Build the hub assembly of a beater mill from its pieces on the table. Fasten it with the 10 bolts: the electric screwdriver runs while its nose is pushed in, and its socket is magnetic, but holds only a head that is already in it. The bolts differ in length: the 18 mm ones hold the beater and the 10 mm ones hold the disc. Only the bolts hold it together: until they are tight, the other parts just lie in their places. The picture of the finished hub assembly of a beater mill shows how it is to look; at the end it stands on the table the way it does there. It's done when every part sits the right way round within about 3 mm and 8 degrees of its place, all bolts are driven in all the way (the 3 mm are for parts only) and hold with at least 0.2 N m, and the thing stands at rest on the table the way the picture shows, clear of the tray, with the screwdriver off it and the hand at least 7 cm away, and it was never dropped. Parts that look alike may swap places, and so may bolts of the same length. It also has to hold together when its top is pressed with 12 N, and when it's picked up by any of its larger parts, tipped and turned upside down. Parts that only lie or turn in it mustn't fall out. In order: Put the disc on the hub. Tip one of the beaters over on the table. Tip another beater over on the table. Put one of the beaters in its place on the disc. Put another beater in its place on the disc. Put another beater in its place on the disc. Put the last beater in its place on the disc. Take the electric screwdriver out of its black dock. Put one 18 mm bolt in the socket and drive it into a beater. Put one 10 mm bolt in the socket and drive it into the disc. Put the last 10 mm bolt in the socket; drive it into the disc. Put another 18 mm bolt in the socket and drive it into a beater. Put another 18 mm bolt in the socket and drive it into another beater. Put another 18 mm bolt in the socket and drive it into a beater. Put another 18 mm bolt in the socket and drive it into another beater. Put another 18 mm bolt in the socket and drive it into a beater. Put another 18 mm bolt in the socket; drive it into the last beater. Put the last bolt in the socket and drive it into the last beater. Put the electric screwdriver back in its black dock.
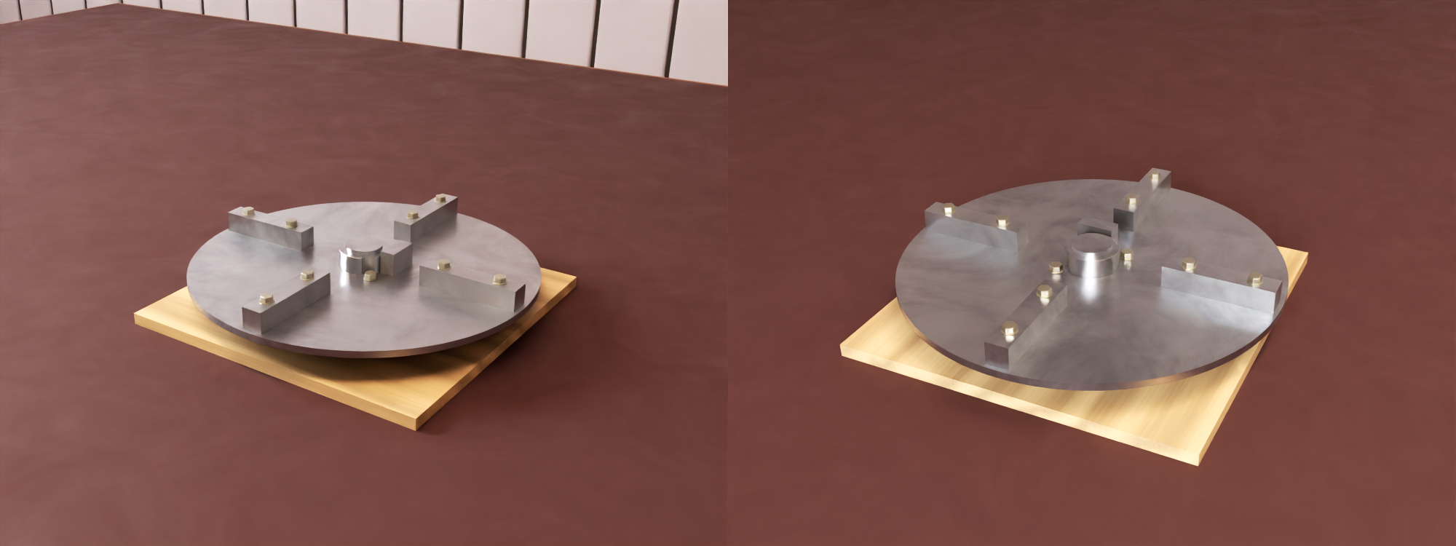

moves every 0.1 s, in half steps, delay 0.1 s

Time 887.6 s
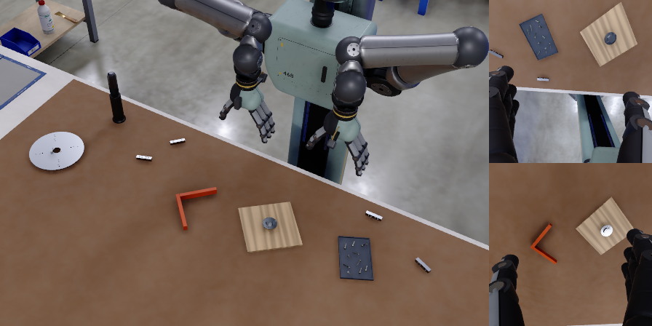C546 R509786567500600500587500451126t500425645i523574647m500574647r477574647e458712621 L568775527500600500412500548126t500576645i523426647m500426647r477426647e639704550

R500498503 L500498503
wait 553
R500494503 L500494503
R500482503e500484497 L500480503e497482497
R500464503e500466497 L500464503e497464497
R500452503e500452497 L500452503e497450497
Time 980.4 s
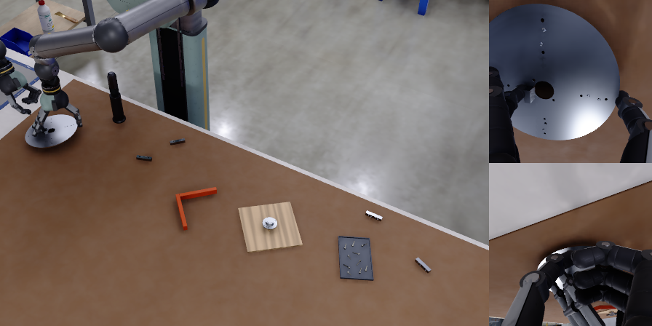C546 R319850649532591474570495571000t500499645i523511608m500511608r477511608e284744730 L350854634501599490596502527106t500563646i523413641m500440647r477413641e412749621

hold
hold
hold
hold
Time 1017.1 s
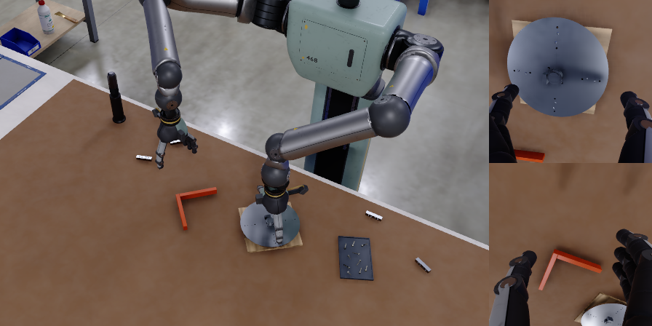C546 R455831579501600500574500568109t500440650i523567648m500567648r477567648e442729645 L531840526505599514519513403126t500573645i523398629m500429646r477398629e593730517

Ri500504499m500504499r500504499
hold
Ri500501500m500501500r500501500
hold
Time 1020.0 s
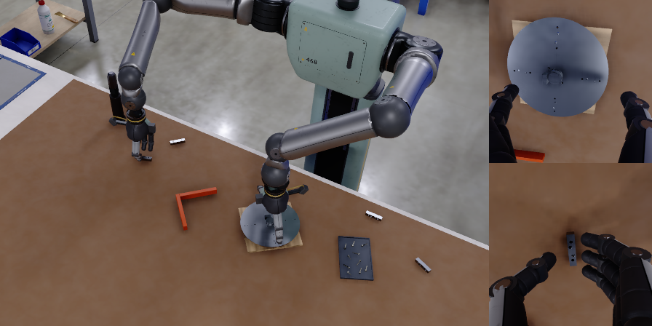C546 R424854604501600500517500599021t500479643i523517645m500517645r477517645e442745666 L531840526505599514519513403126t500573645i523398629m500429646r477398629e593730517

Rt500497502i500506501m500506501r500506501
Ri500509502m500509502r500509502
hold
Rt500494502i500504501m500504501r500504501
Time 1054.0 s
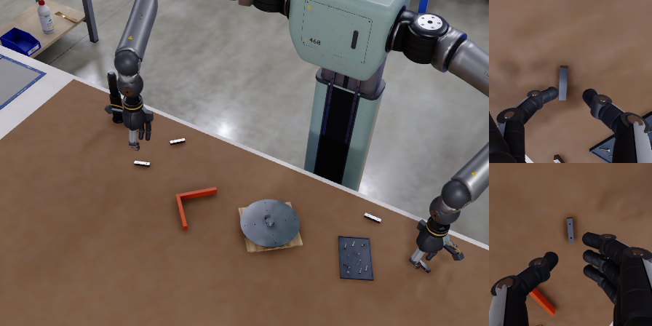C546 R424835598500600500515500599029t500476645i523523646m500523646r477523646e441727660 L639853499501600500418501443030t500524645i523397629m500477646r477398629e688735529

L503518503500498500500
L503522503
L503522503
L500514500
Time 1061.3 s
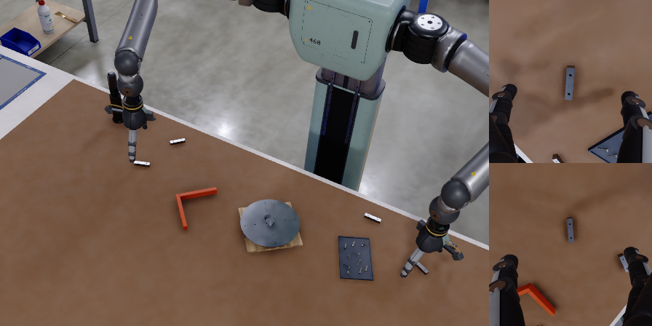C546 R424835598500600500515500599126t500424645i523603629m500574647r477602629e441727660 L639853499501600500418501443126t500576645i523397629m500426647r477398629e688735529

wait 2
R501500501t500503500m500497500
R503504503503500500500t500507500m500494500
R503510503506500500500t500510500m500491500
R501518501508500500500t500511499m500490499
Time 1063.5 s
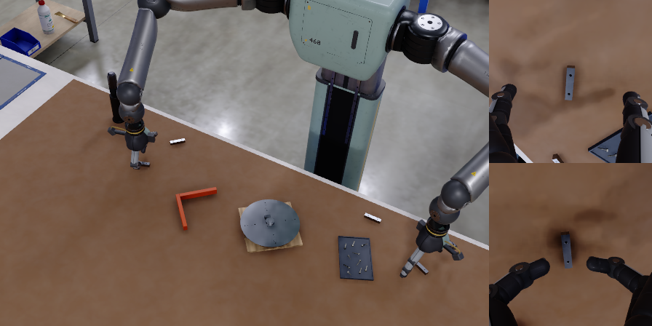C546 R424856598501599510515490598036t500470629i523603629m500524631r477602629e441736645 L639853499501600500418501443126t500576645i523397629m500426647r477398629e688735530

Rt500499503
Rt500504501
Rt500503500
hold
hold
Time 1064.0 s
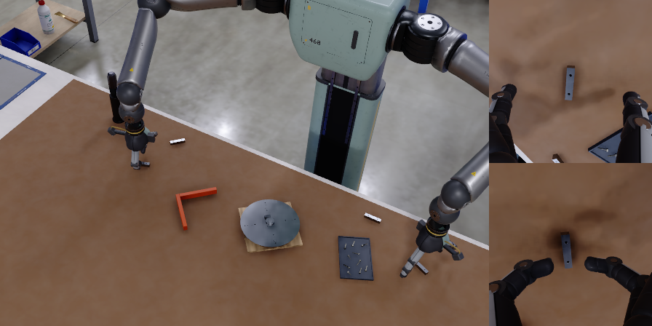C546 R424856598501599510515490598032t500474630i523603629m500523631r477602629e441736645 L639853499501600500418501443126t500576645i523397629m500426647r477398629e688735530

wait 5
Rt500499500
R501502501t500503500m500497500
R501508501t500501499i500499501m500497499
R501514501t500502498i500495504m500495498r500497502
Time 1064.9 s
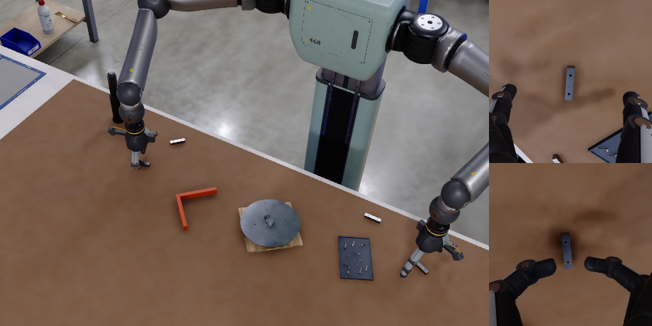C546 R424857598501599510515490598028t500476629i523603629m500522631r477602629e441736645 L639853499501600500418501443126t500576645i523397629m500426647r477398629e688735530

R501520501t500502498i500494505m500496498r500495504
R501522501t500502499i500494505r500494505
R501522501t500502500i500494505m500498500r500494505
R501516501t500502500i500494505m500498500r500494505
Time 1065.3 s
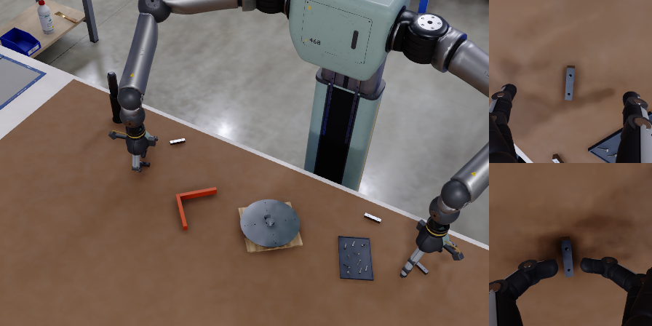C546 R425862598501599510515490598022t500478628i523596634m500518629r477597634e442739643 L639853499501600500418501443126t500576645i523397629m500426647r477398629e688735530

R501510501t500502500i500494504m500498500r500494504
R500506503t500500501i500508493m500503502r500508493
Rm500502502
Rt500503501m500498502
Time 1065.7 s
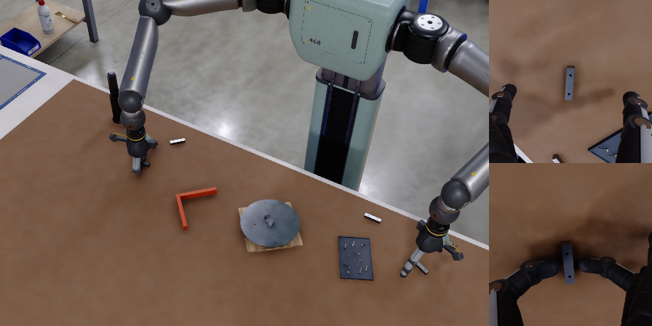C546 R425863599501599510515490598022t500479628i523598633m500518630r477598633e442740642 L639853499501600500418501443126t500576645i523397629m500426647r477398629e688735530

Rt500505501m500495501
R501500501m500495500
R501500501t500505500m500494499
Rm500494499
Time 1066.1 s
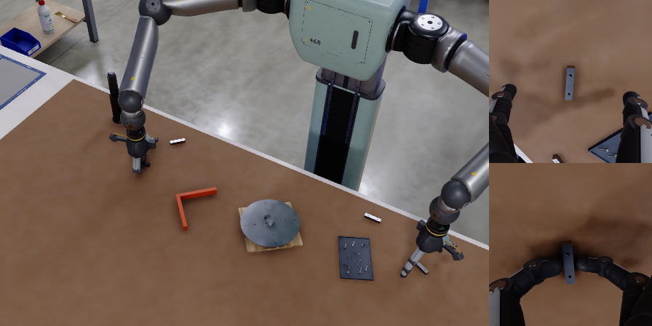C546 R425863598501599510515490598014t500482629i523602629m500514631r477603629e442740642 L639853499501600500418501443126t500576645i523397629m500426647r477398629e688735530

Rt500503500
Rt500503500m500495500
Rt500500499m500499499r500500501
Rt500501499i500496503m500496498r500495504
Ri500494505r500494505
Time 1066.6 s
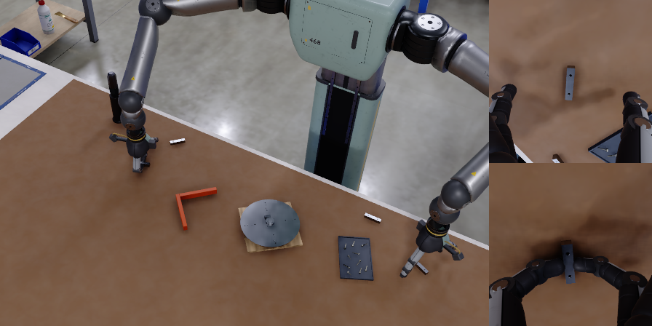C546 R425863598501599510515490598007t500485629i523602629m500510631r477603629e442740642 L639853499501600500418501443126t500576645i523397629m500426647r477398629e688735530

Rt500503499i500494505m500495498r500493506
Ri500495504r500497502
Ri500494504
Ri500493505
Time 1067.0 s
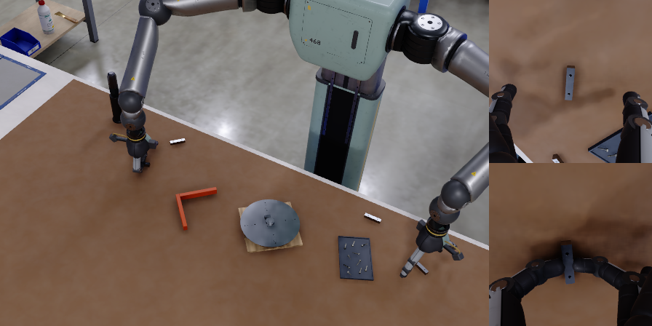C546 R425863599501599510515490598007t500485629i523596634m500509630r477593637e442740642 L639853499501600500418501443126t500576645i523397629m500426647r477398629e688735530

Rr500502499
Ri500496503e505544527
Ri500496503
hold
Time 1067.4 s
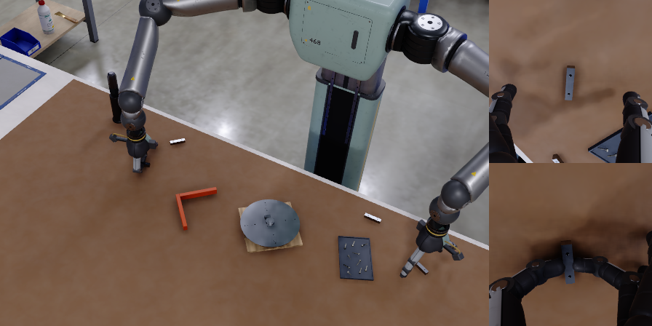C546 R425863598501600510515490598006t500485629i523590639m500509630r477592638e442745646 L639853499501600501418501443126t500576645i523397629m500426647r477398629e689735530

hold
hold
Lt500497500m500503500
R500494503 L501504501501500499500t500493500m500506500
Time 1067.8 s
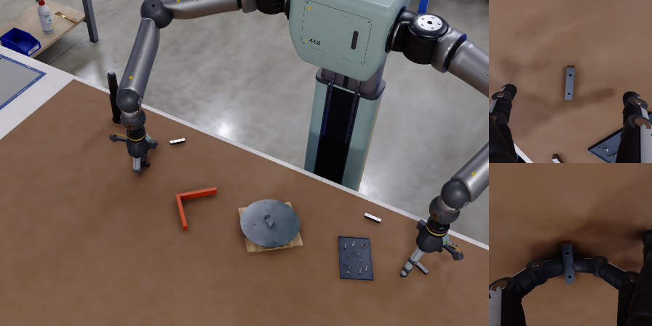C546 R425863598501599510515490598006t500485629i523587641m500509631r477594637e442745646 L639853499501600500418501443126t500576645i523397629m500426647r477398629e689735530

R500488503 L502506504503500494500t500490500m500509500
R500478500 L503508506505500491500t500490499m500510500
R501466499 L503508503505498491500t500491499m500511500e470500477
R503454500 L501508501504500493500t500492499m500511500
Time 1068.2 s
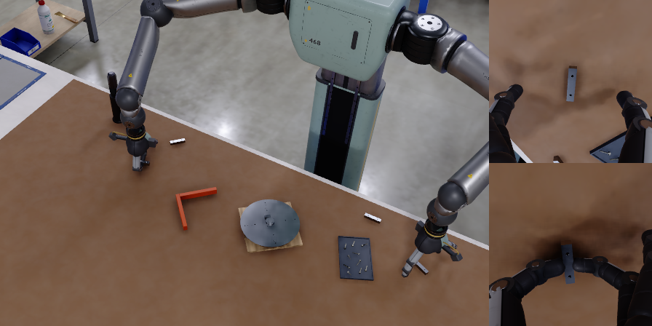C546 R425860599501599510515490598006t500485629i523587641m500509631r477594637e442743648 L639855499505600503418506443111t500565646i523397629m500437647r477398629e684736526

R504448501 L501504501503500494500t500493500m500511500
R504446504 L503502503t500494500m500511500
R507446498 Lt500494500m500511500
R517452488500498500500 L500498500t500493500m500511495
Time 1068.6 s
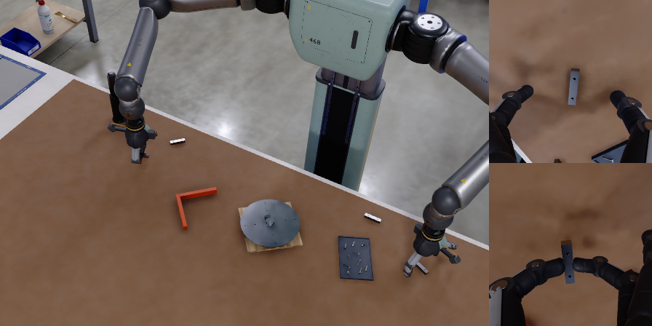C546 R425851598501600510515490598006t500485629i523587641m500509631r477594637e441739651 L639856499508600505419510442093t500558645i523397629m500448647r477398629e682736525

R531464477 Lt500492500m500512491
R546478464500496500500 Lt500491500m500511487
R560490455500494500500 Lt500491498m500510488
R571496449500492500500 Lt500491495m500510492
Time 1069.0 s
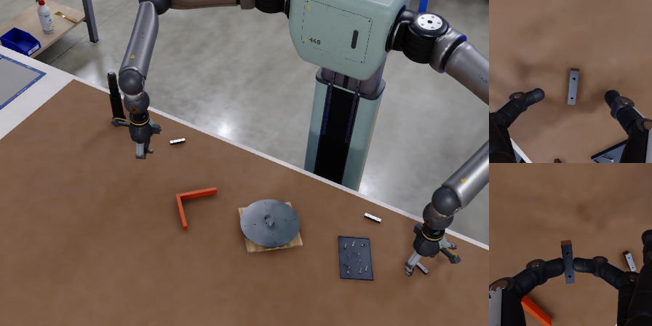C546 R433843592501600510513490599006t500485629i523587641m500509631r477594637e441737648 L639856499508600505419510442067t500550645i523397629m500465637r477398629e682736525

R578498447500492497500 Lt500491492m500510496
R575498447501492499500 Lt500491489m500508499
R572498447500492500500e507504438 Lt500490487m500503499
R574496446500492500500 Lt500490490m500503499e496500496
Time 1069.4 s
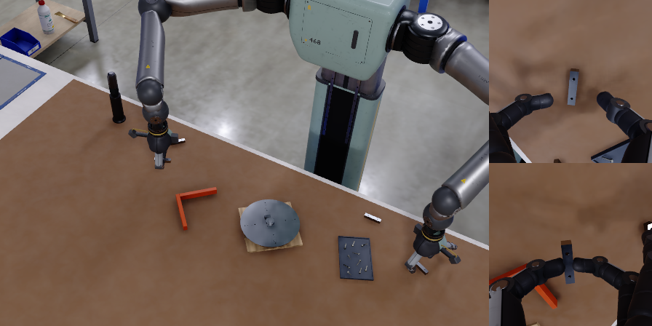C546 R449843581501599510507490599006t500485629i523587641m500509631r477594637e442739637 L639856499508600505419510442045t500538637i523397629m500475631r477398629e682737525

R572492447500492500500e514492430 Lt500491495m500501500
R572492445499492499500 Lt500493498
R571496446499492499500e522496427 Lt500497501
R574498449500492500500e528486422 Lt500496500e496504499
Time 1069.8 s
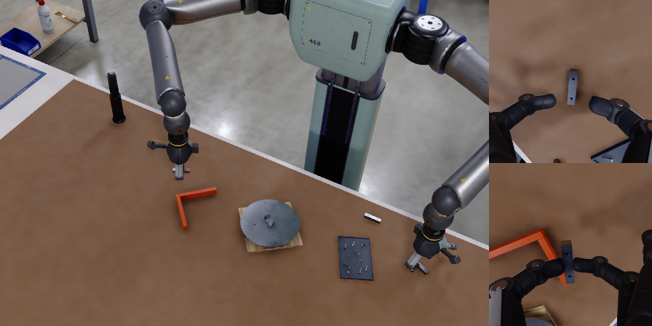C546 R464842569500600510501490600006t500485629i523587641m500509631r477594637e446738622 L639856499508600505419510442034t500528628i523397629m500477631r477398629e682735524

R575496447500494500500
R577500446500494500500
R577502446499492499500e539506427
R574498449499492499500 Lt500499500
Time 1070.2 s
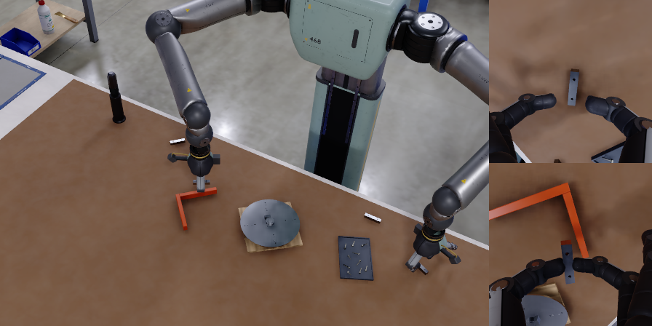C546 R481842557499599510496490599006t500485629i523587641m500509631r477594637e454737606 L640856499508600505419510442031t500525629i523397629m500477631r477398629e682736525

R572494447500492500500e551488424
R571494446500492500500
R569494442497492500500e558494431
R571498443499492499500
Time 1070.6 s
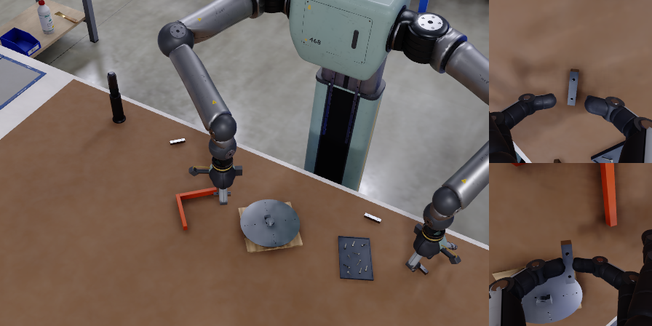C546 R497841545499599510490490599006t500485629i523587641m500509631r477594637e465735591 L640856499508600505419510442031t500525629i523397629m500477631r477398629e682736525

R564502448500494500500
R560510458500494500500
R549520469
R532532484497498500500
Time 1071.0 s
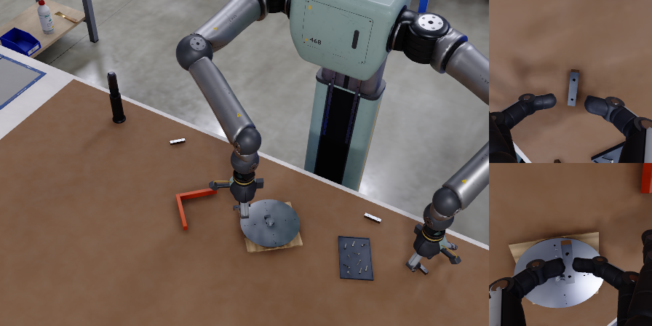C546 R509842535499599510485490598006t500485629i523587641m500509631r477594637e475737583 L640856499508600505419510442031t500525629i523397629m500477631r477398629e682736525

R514538494497498500500
R503540500
R500534500
R500524503
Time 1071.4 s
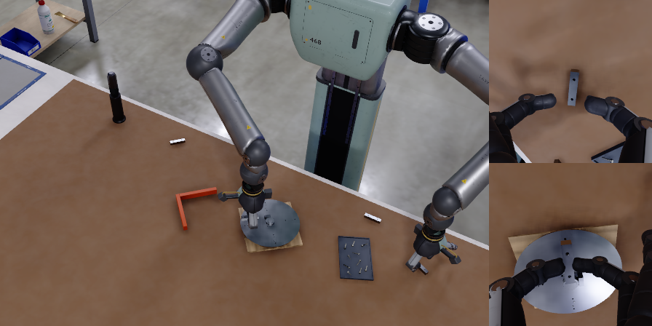C546 R514850532499600509484490598006t500485629i523587641m500509631r477594637e481742580 L640856499508600505419510442031t500525629i523397629m500477631r477398629e682736525

R500512503
R500504503
hold
hold
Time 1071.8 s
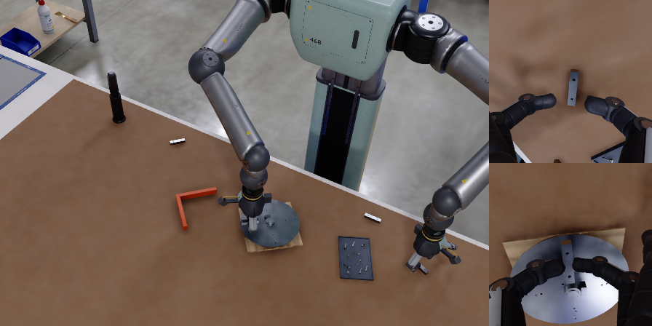C546 R514854532499600509484491598006t500485629i523587641m500509631r477594637e482744580 L640856499508600505419510442031t500525629i523397629m500477631r477398629e682736525

hold
hold
L500498503
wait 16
R499502504
R502504504500498500500
R502506504
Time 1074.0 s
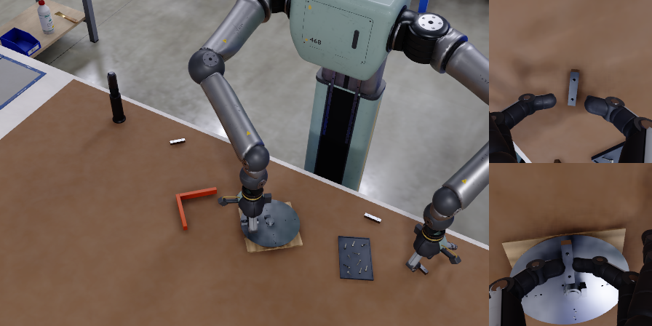C546 R514855533499600509484491598006t500485629i523587641m500509631r477594637e482745580 L640856499508600505419510442031t500525629i523397629m500477631r477398629e682736525

R502506504500498500500
R500506503
R499506501
R500506503
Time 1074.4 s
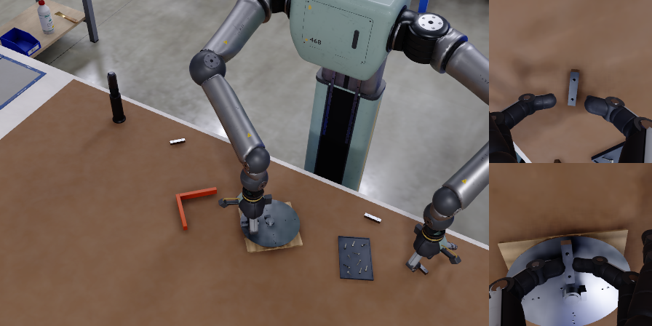C546 R514857533498600510482490598006t500485629i523587641m500509631r477594637e483746579 L640856499508600505419510442031t500525629i523397629m500477631r477398629e682736525

R500504503
R500502503
hold
R500500503
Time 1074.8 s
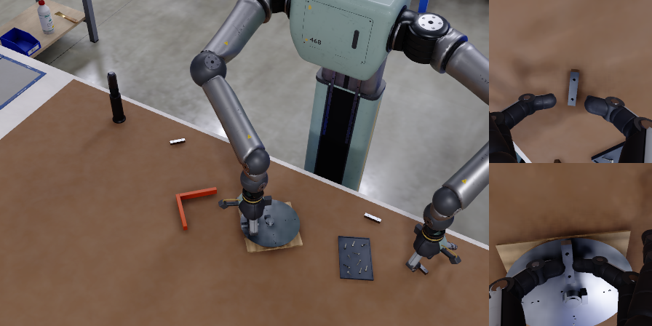C546 R514857533498600509483490598006t500485629i523587641m500509630r477594637e483746579 L640856499508600505419510442031t500525629i523397629m500477631r477398629e682736525

Rt500503499m500496498
hold
hold
Rm500496498e501514501
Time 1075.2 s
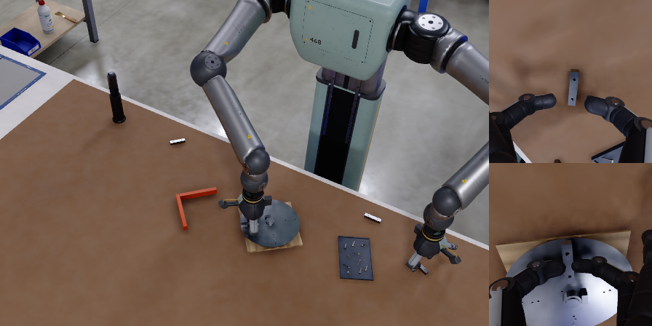C546 R514857533498600509483490598005t500486629i523587641m500508630r477594637e483746579 L640856499508600505419510442031t500525629i523397629m500477631r477398629e682736525

hold
R499500504
hold
hold
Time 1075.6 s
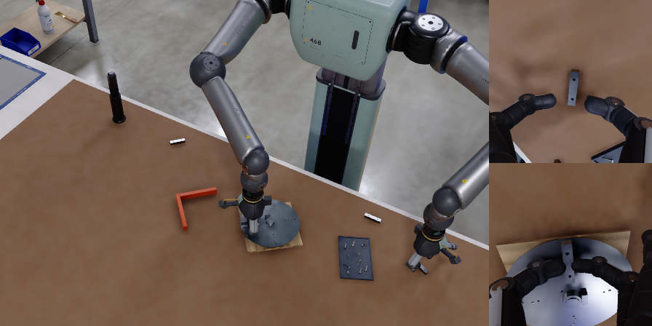C546 R514857533498600509483490598005t500486629i523587641m500508630r477594637e483748580 L640856499508600505419510442031t500525629i523397629m500477631r477398629e682736525

hold
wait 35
L500500503t500498500m500503500
L500504503t500499500i500500501m500502499
L500510503t500498499i500504504m500505498r500505504
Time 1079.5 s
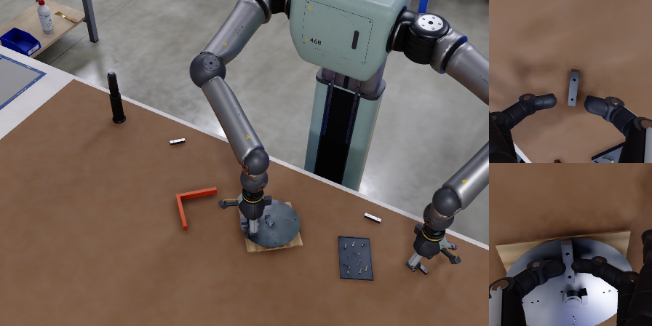C546 R514857533498600509483490598005t500486629i523587641m500508630r477594637e483748580 L640856499508600505419510442029t500524629i523397629m500478631r477398629e682736525

L499518501t500498499i500506505m500504498r500506505
L499520501t500498499i500507506r500506505
L500520503t500498500i500505504m500502500r500506505
L500518503500500500500t500498500i500506504m500502500r500506505
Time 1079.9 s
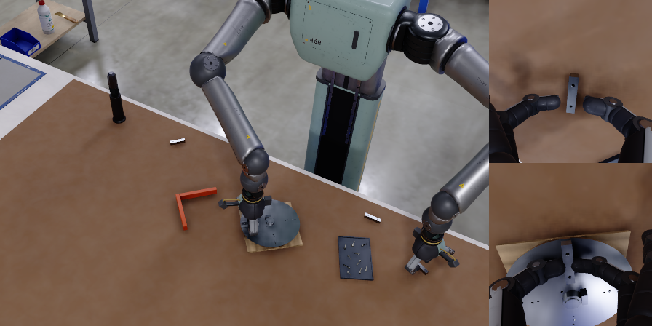C546 R514857533498600509483490598005t500486629i523587641m500508630r477594637e483748580 L640861499508600505419510442023t500522628i523403634m500482629r477404634e680738524

L500512503t500498500r500507505
L500506503t500500501i500493494m500498502r500492493
L500502503i500490492r500491493
Lt500498500m500501501r500489491
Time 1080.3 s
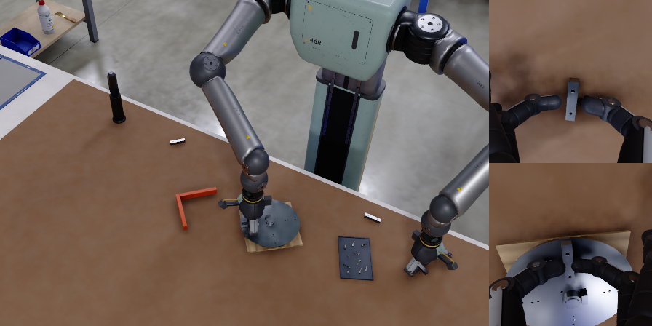C546 R514857533498600509483490598005t500486629i523587641m500508630r477594637e483748580 L640863499508599506419510443022t500521629i523404635m500482630r477405635e680739523

Lt500495500m500505500r500495496
hold
Lt500495500m500505500
Lm500505500
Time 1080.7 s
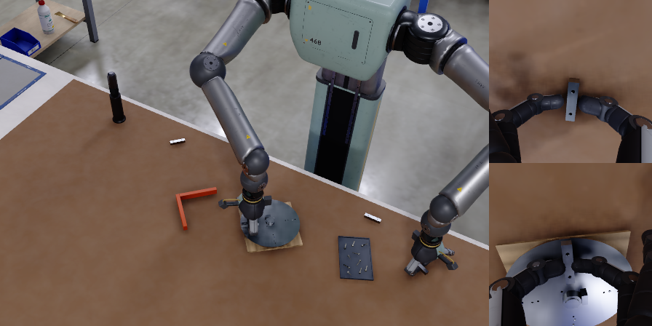C546 R514857533498600509483490598005t500486629i523587641m500508630r477594637e483748580 L640863499508600506419510442014t500517629i523398629m500486630r477398630e680739523

Lt500497500m500505500
Lt500497500m500505500
Lt500496500m500502500
Lt500500499i500501501m500502498
Lt500499498i500505505m500504497r500503503
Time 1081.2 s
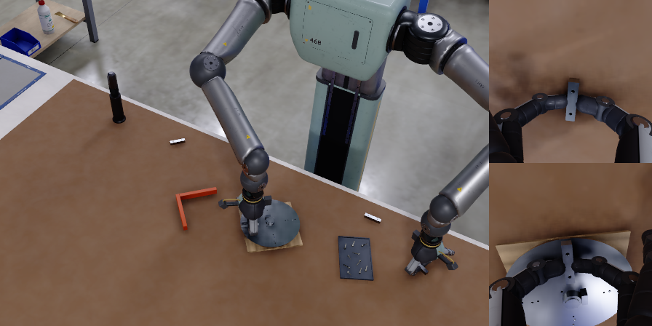C546 R514857533498600509483490598005t500486629i523587641m500508630r477594637e483748580 L640863499508600505419510442008t500515629i523398629m500489631r477397629e680739523

Li500506505r500506505
Lt500497499i500506505m500505498r500507506
Lt500497499i500506505
Li500506505r500505504e520544522
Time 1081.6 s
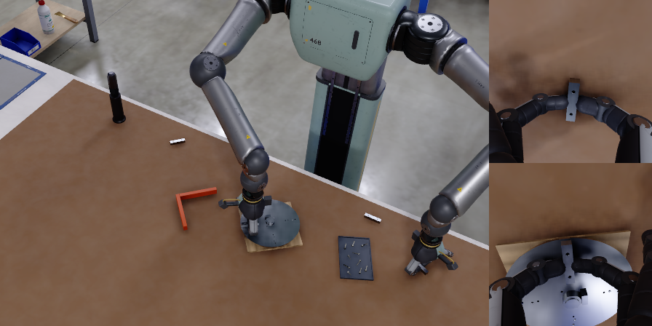C546 R514857533498600509483490598005t500486629i523587641m500508630r477594637e483748580 L640863499508600506419510442007t500515628i523403634m500490630r477402633e680739523

Lr500503502
Li500501500
hold
Lr500502502
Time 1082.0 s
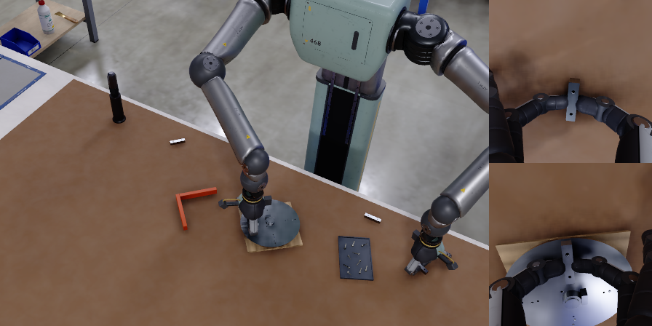C546 R514857533498600509483491598005t500486629i523587641m500508630r477594637e482748580 L640863499508599506419510442007t500515629i523408638m500490630r477407637e683745526

Li500497498r500504502
hold
Rt500502499m500497499 Lr500502501
Rt500501500m500499500 Lr500503502
